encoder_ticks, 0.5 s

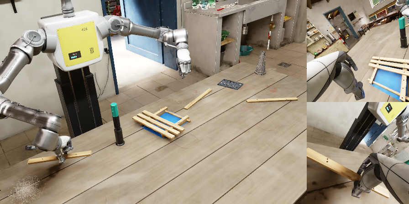R joints 47 58 -56 86 114 -91 -108, 531 -332 64, -5 7 -100, -75 65 8, 10, tips 17 31 121, 19 66 123, 7 49 68, -11 46 60. L joints 8 68 -4 127 70 -62 12, 549 373 238, 8 -13 -99, -87 48 -13, 24, tips 15 -23 122, 17 -78 124, 7 -47 81, -11 -43 71. Torso joints 751. Base. Camera 1571 -539 876, -71 49 -50, 60 79 -7
2587,2710,1406,3024,3340,1008,814,10,17,31,121,19,66,123,7,49,68,-11,46,60,2135,2822,2003,3493,2845,1348,2186,24,15,-23,122,17,-78,124,7,-47,81,-11,-43,71,751,0,0,2048

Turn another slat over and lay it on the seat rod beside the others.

2647,2740,1482,3026,3521,949,903,0,19,44,118,20,55,119,7,49,68,-11,46,61,2150,2770,2077,3487,3007,1433,2085,24,15,-23,122,17,-78,124,7,-47,81,-11,-43,71,752,0,0,2048
